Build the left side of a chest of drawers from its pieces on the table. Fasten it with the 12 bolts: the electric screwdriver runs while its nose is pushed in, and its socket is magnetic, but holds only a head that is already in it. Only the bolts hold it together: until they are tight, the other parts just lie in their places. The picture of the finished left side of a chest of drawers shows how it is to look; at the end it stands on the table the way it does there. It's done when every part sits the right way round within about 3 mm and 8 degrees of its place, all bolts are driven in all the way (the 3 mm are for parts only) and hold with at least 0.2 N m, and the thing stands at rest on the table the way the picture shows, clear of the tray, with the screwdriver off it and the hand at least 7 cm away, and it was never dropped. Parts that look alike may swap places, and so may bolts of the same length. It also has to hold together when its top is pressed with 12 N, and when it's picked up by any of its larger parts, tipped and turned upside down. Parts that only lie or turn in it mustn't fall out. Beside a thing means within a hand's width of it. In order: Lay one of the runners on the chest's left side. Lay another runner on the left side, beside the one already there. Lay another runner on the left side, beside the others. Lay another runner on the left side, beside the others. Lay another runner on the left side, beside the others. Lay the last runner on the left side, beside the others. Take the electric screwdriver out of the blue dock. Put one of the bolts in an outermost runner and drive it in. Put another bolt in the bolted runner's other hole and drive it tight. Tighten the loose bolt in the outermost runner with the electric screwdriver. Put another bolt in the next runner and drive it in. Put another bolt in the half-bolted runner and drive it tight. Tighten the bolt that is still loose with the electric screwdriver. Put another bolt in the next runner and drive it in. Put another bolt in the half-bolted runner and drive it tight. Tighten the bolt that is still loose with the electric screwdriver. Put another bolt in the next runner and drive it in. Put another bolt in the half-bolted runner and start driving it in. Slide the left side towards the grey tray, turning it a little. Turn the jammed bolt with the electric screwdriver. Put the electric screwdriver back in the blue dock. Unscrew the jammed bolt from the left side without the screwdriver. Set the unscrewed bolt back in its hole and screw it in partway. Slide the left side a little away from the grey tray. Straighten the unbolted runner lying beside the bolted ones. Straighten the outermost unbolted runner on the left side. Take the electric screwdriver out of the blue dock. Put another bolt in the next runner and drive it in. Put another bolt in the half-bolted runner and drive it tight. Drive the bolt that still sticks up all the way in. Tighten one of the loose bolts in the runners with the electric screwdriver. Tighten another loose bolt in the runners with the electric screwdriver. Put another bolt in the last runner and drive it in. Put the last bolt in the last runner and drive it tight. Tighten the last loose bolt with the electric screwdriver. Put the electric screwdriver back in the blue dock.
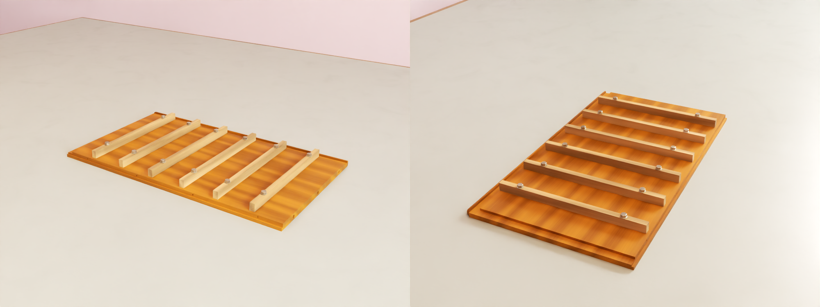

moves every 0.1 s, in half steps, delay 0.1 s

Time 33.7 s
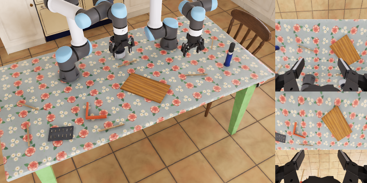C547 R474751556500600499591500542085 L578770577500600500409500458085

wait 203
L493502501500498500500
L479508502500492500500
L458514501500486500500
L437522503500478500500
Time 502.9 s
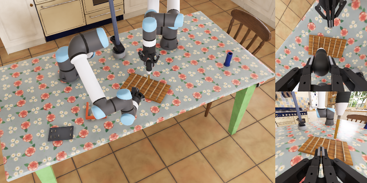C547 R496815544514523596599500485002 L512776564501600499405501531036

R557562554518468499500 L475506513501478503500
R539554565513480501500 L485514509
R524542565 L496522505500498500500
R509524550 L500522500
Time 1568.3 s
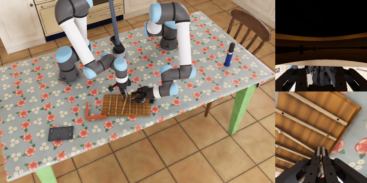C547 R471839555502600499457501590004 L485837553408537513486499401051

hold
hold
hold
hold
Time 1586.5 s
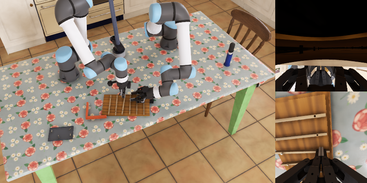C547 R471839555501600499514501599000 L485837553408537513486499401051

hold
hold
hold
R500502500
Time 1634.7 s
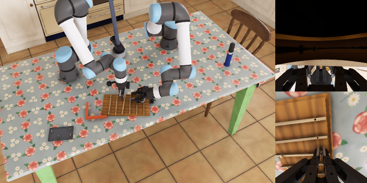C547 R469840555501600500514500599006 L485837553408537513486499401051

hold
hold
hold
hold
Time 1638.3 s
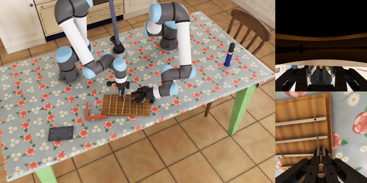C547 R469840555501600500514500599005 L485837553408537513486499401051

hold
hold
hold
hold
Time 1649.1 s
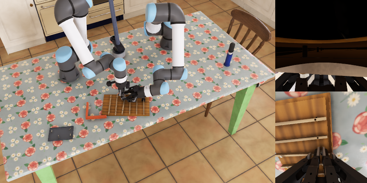C547 R469840555501600499514500599005 L471838555408537513486499401050

hold
hold
hold
hold
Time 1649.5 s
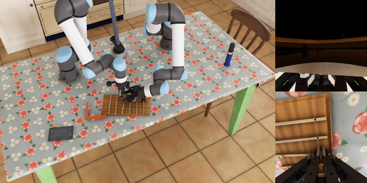C547 R469840555501600500514500599005 L471838555408537513486499401050

R500510500500494500500 L500500500500492500500
R500510500500486500500 L500500500500486500500
R500510500499484502500 L500498500499484502500
R500510500499486502500 L499498502499486502500
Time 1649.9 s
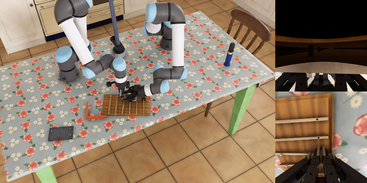C547 R469840555501600499508501600005 L471838555408538507492499400050

L499498502499490502500
R500510500502496501500 L499498502
hold
hold
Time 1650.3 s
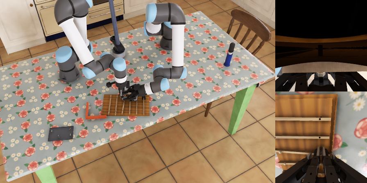C547 R469840555501600499502501600005 L472838555407537501498499400051

hold
hold
hold
hold
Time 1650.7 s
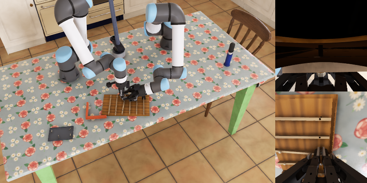C547 R469840555501600499502501600005 L472838555407537501499499400051

hold
hold
hold
hold
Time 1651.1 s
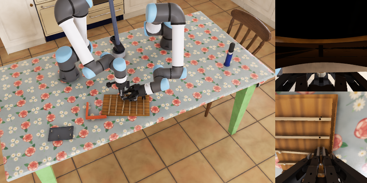C547 R469840555501600499502501600005 L472838555407537501499499400051

hold
hold
hold
hold
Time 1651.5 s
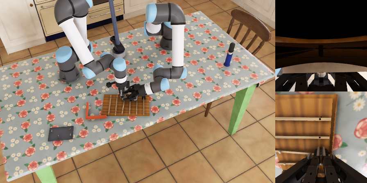C547 R469840555501600499502501600005 L472838555407537501499499400051

hold
hold
R500510500500496500500 L499500502500498500500
R500510500500490500500 L499500502500490500500
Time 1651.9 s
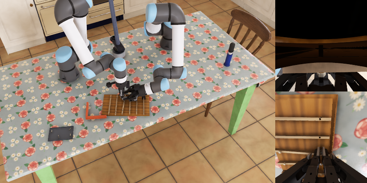C547 R469840555501600499502501600005 L472838555407537501499499400051

R500510500500486500500 L499500502500486500500
R500510500500484500500 L497498501499484502500
R500510500499488502500 L497498501499488502500
hold
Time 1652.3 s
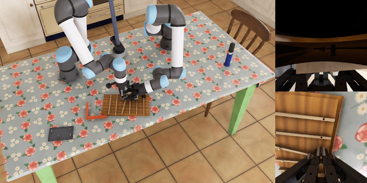C547 R469840555501600499491501600005 L472838555408537491509499400051

hold
R499510502502500501500
hold
hold
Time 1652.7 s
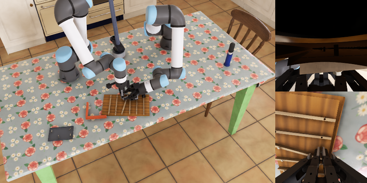C547 R469840555501600499490501600005 L472838555408537490510499401050

hold
hold
hold
hold
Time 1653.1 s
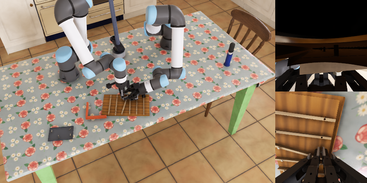C547 R469840555501600499490501600005 L472838555408537490510499401050

hold
hold
hold
hold
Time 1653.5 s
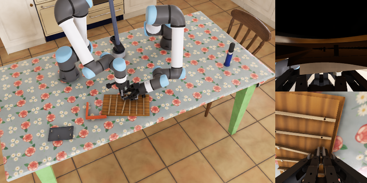C547 R469840555501600499490501600005 L472838555408537490510499401050

hold
hold
hold
hold
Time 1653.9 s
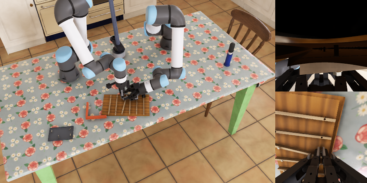C547 R469840555501600499490501600005 L472838555408537490510499401050

R500510500501494503500 L497498501500494500500
R500510500501488503500 L497498501500488500500
R500510500499484502500 L497498501499486502500
R500510500500484500500 L497498501499486502500
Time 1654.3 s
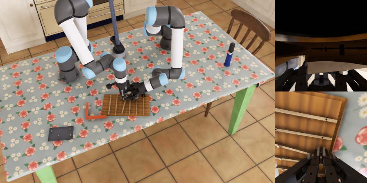C547 R469840555501600499484501599005 L472838556409538484516499401051

L497498501499490502500
hold
hold
hold
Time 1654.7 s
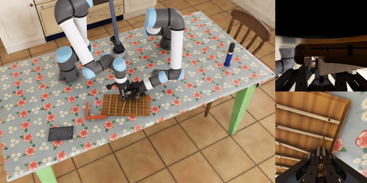C547 R469840555501600499479501598005 L471838556410537479522499403051

R500510500499498502500
hold
hold
hold
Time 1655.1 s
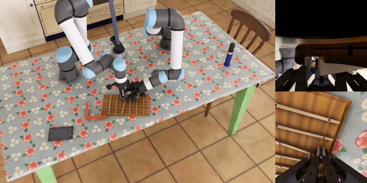C547 R469840555501600499478501598005 L471838556410537479522499403050

hold
hold
L500498500
hold
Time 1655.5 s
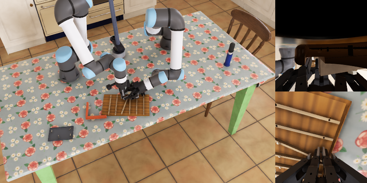C547 R469840555501600499478501598005 L471838556410537479522499403051

hold
hold
hold
hold
